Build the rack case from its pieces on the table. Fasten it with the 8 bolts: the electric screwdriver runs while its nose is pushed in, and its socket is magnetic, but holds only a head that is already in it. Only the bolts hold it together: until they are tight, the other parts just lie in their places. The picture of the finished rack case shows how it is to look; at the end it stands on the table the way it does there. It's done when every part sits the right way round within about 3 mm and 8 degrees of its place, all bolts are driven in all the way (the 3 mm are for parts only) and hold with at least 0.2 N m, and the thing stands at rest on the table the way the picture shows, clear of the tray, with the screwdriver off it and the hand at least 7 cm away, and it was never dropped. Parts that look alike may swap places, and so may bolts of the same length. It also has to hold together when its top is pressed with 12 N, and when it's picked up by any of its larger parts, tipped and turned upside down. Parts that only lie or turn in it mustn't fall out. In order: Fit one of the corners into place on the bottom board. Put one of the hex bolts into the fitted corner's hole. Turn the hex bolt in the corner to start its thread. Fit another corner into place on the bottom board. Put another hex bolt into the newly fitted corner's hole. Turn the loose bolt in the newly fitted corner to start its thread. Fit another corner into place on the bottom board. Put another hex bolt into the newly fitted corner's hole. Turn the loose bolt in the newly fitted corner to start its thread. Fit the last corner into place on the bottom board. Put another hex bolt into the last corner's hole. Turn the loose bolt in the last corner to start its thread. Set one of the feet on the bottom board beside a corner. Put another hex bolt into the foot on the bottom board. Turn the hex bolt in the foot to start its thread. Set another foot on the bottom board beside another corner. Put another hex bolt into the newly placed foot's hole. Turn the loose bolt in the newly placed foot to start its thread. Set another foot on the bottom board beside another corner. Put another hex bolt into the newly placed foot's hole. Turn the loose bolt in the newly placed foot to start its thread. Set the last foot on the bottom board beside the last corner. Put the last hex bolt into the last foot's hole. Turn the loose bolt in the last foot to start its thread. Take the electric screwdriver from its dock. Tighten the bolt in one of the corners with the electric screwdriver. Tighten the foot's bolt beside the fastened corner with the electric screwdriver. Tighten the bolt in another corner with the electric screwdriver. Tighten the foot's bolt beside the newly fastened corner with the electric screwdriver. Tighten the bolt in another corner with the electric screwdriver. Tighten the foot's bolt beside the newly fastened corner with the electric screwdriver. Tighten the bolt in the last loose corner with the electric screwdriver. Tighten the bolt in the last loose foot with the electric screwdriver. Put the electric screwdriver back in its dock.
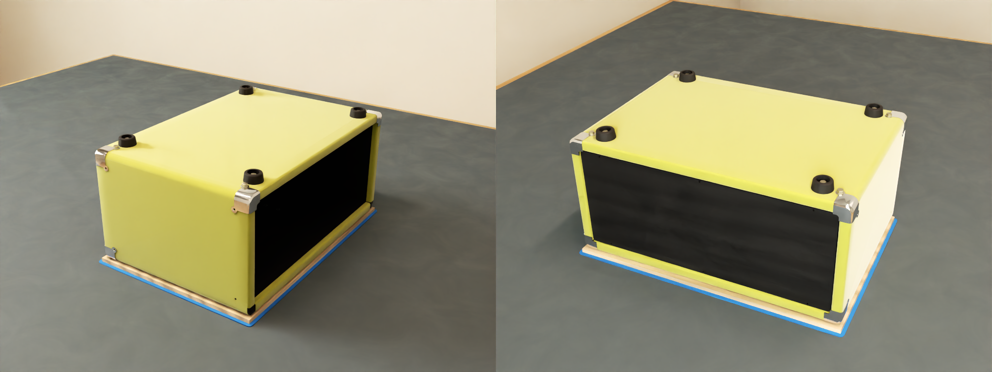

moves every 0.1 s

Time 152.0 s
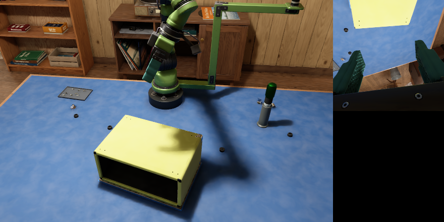C538 R484613439454588487492481402076e501577522

R459470521500496504500
R458473524501496503500
R457476527501497503500
R457479529502497503500
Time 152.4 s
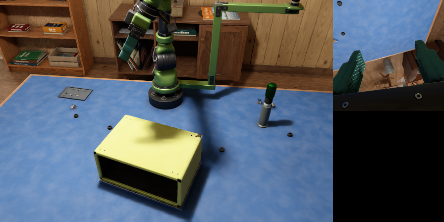C538 R466601450451586485498482402076e497575533

R457481529502497502500
R457484531503497501500
R457488532503497501500
R457493533504497500500
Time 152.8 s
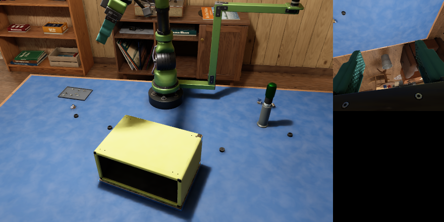C538 R447594464450585486503486401076e494575541

R458496533504497499500
R459500533505497499500
R459503533505497498500
R460507534506496497500
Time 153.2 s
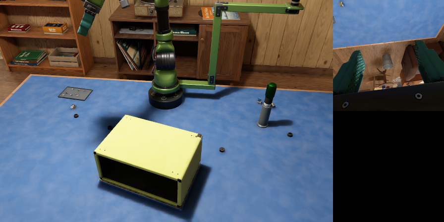C538 R429594479453588490508493401076e493576545

R460510536506496497500
R461514536506496497500
R461518535506496496500
R463522534507495495500
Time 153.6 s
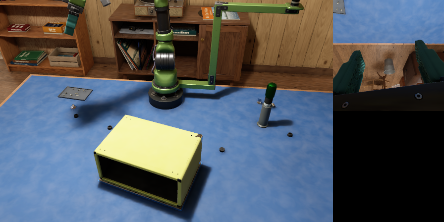C538 R412600495459591495514501401076e493576544

R466525533507495494500
R469527533507494493500
R471529533507494493500
R473533531507493493500
